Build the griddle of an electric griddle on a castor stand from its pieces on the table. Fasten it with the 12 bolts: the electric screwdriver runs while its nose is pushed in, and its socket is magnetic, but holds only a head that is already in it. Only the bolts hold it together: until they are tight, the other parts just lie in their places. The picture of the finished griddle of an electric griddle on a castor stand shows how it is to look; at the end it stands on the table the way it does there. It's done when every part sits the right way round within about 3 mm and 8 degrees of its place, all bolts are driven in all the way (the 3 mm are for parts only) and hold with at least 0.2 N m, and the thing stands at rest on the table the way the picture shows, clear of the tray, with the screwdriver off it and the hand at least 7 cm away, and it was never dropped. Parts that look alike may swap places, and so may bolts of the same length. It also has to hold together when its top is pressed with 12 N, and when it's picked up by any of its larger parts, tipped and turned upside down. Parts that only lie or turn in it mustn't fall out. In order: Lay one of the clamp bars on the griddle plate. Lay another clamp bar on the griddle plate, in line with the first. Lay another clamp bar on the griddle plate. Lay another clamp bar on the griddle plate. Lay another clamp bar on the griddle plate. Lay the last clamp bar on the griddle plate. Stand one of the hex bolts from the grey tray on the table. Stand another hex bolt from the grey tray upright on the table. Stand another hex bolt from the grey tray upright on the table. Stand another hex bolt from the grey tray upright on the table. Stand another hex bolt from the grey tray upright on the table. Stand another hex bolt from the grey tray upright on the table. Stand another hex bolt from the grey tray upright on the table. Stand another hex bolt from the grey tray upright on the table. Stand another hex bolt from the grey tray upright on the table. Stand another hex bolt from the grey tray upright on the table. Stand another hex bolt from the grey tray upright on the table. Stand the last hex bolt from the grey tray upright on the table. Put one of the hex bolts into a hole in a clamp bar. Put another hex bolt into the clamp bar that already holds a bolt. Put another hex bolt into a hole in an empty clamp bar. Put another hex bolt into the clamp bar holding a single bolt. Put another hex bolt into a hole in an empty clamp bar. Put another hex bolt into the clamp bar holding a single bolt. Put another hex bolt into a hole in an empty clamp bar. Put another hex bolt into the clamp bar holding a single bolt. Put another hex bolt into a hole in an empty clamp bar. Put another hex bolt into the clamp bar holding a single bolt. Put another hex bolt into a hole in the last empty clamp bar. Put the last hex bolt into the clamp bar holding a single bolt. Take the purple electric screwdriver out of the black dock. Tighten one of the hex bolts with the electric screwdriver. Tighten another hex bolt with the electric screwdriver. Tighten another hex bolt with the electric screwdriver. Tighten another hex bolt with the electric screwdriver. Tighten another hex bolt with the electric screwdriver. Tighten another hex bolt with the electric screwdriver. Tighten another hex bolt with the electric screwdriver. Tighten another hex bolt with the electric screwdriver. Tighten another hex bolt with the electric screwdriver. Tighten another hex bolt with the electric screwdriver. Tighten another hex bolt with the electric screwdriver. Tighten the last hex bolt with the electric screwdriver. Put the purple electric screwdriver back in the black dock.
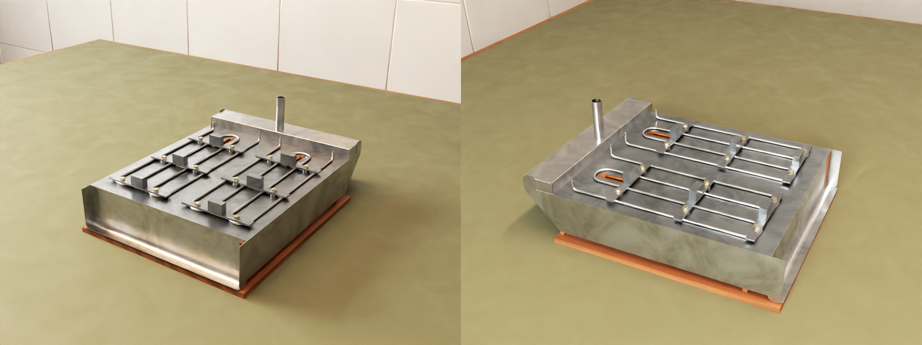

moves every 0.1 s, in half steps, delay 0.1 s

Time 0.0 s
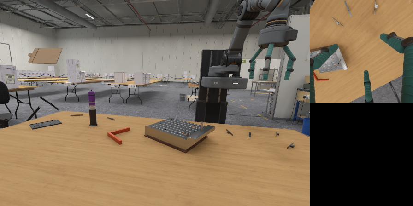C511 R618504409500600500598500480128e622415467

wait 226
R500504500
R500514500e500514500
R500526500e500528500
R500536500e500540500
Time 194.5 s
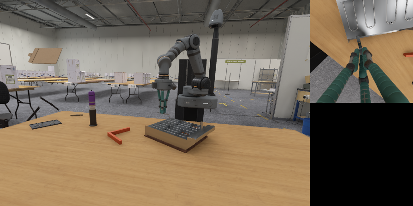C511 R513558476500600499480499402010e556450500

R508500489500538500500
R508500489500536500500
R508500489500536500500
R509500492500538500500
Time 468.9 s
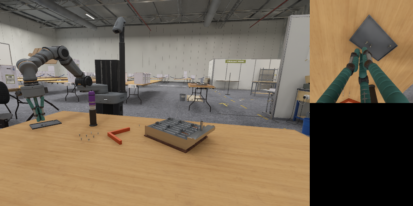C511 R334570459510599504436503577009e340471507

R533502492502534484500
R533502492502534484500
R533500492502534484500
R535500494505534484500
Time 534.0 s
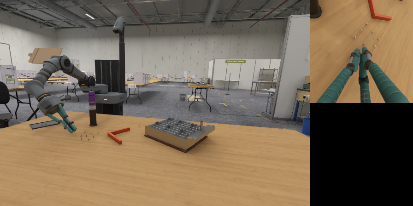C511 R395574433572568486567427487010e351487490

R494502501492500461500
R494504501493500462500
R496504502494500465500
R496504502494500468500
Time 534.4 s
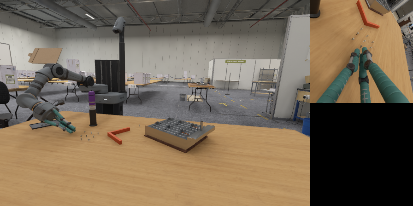C511 R393575433589542483541409493010e339504487

R497502500495500474500
R497504500497500480500
R499508502498500489500
R499512502499500494500
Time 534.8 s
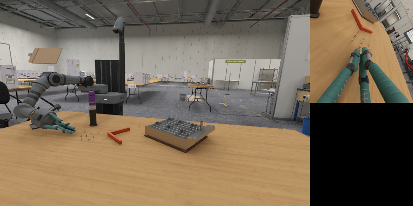C511 R393576433594528482528404495010e336513487

R500510500
R500508500
hold
hold
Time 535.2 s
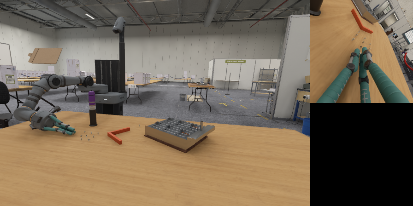C511 R392578433595527482526404495010e335517487

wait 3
R500502500
hold
R500502500
R500504500
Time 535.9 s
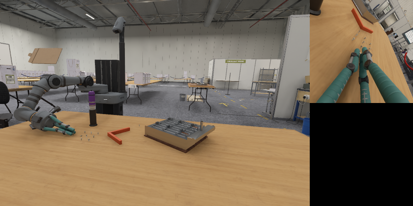C511 R392578433595527482526404495010e335517487

hold
R500502500
R500500500
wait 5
R500500500500500500504
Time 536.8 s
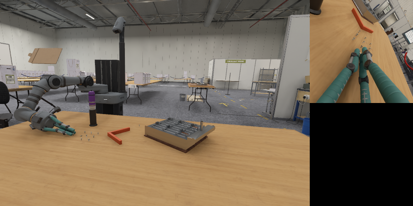C511 R392578433595527482526404495010e335517487

hold
hold
hold
hold
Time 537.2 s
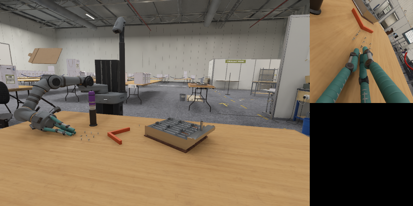C511 R392578433595527482526404495014e335517487

R497500500
R492498501
R486494502
R485490504498500499520
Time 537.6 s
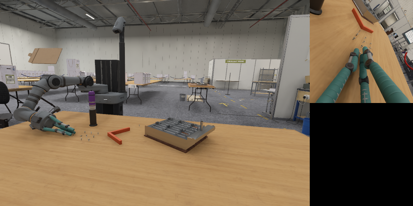C511 R391578434595527482526404495014e334517487

R485484504
R488480503500500500500
R493484502
R497490500
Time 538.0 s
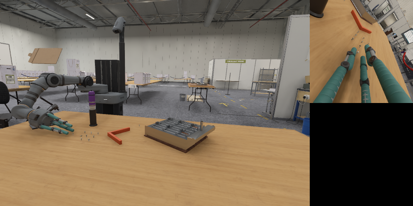C511 R388574434595527482526404496034e332514488

R498494499
hold
hold
hold
hold
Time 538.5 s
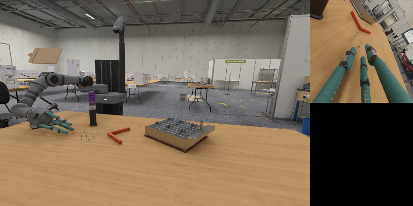C511 R388574434595526482526404496034e332513488

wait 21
R498500503502500501500
R492500507504500505500
R483498510504502511500
R474498515508502516500
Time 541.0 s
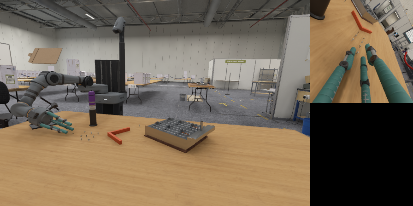C511 R386573435593531482530405494034e332510489

R464498521513502522500
R456498525514504528500
R451498528516504532500
R449498532518504533500
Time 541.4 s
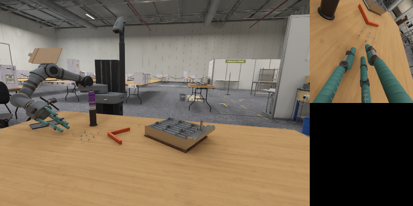C511 R377573441585550483548414483034e330495493

R447498530518506533500
R448498529516506535500
R450498530516506535500
R452498531515508534500
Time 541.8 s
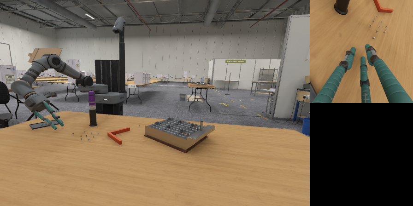C511 R366573448568572486566431470034e333482500

R450498530515508534500
R450498530514508535500
R451500528514508535500
R453500530514508535500
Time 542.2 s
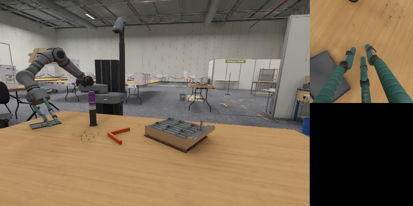C511 R355572454547588490578454459034e337472506

R451500528514510535500
R451500528512510537500
R451500528511510536500
R453500530512510534500
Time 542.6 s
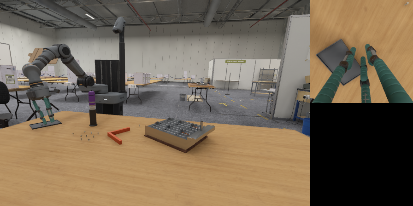C511 R344572461522597495583479449034e344466510

R458500526510510530500
R468500519506508525500
R478502513504504518500
R486506509503502512500
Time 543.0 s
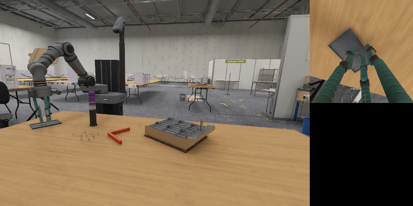C511 R336572466504600499582496443034e348464512

R494508505502502507500
R500508503
hold
R500502500
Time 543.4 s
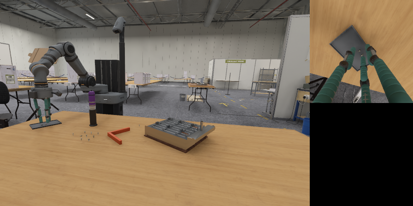C511 R335573466501600500582499442034e349464511

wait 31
R500500500500500500480
hold
hold
hold
